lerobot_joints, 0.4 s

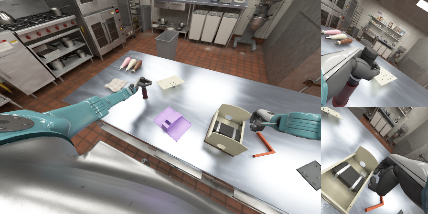R joints 116 42 -146 107 40 -37 98, 519 -262 204, 0 0 -100, 100 0 0, 2, tips 18 34 106, 18 60 108, 6 43 74. L joints 41 32 -42 30 4 32 123, 648 369 142, 61 -75 -24, -78 -62 -5, 0, tips 16 -43 122, 22 -53 126, 5 -42 121. Torso joints 384. Base. Head 25 53. Camera 111 32 673, 55 26 -80, 43 -91 0
{"right_j1.pos": 115.8, "right_j2.pos": 41.7, "right_j3.pos": -146.1, "right_j4.pos": 107.3, "right_j5.pos": 40.3, "right_j6.pos": -36.8, "right_j7.pos": 98.3, "right_grip.pos": 2, "right_thumb_x.pos": 17.8, "right_thumb_y.pos": 34.3, "right_thumb_z.pos": 106.4, "right_index_x.pos": 18.3, "right_index_y.pos": 60.1, "right_index_z.pos": 107.9, "right_middle_x.pos": 5.8, "right_middle_y.pos": 43.3, "right_middle_z.pos": 74.0, "left_j1.pos": 41.0, "left_j2.pos": 32.0, "left_j3.pos": -42.2, "left_j4.pos": 30.0, "left_j5.pos": 3.8, "left_j6.pos": 31.7, "left_j7.pos": 122.9, "left_grip.pos": 0, "left_thumb_x.pos": 15.9, "left_thumb_y.pos": -43.2, "left_thumb_z.pos": 121.9, "left_index_x.pos": 21.6, "left_index_y.pos": -52.8, "left_index_z.pos": 125.6, "left_middle_x.pos": 5.1, "left_middle_y.pos": -42.4, "left_middle_z.pos": 120.9, "t1.pos": 384.3, "forward.pos": 0.0, "left.pos": 0.0, "turn_left.pos": 0.0, "pan.pos": 25.2, "tilt.pos": 52.8}

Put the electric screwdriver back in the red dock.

{"right_j1.pos": 115.8, "right_j2.pos": 41.7, "right_j3.pos": -146.1, "right_j4.pos": 107.3, "right_j5.pos": 40.3, "right_j6.pos": -36.8, "right_j7.pos": 98.3, "right_grip.pos": 2, "right_thumb_x.pos": 18.0, "right_thumb_y.pos": 34.4, "right_thumb_z.pos": 106.7, "right_index_x.pos": 18.2, "right_index_y.pos": 60.0, "right_index_z.pos": 107.8, "right_middle_x.pos": 5.7, "right_middle_y.pos": 43.4, "right_middle_z.pos": 74.2, "left_j1.pos": 41.0, "left_j2.pos": 32.0, "left_j3.pos": -42.3, "left_j4.pos": 30.0, "left_j5.pos": 3.7, "left_j6.pos": 31.6, "left_j7.pos": 123.0, "left_grip.pos": 48, "left_thumb_x.pos": 14.9, "left_thumb_y.pos": -9.8, "left_thumb_z.pos": 123.7, "left_index_x.pos": 21.5, "left_index_y.pos": -76.9, "left_index_z.pos": 124.8, "left_middle_x.pos": 4.0, "left_middle_y.pos": -70.6, "left_middle_z.pos": 125.1, "t1.pos": 384.3, "forward.pos": 0.0, "left.pos": 0.0, "turn_left.pos": 0.0, "pan.pos": 25.1, "tilt.pos": 52.8}
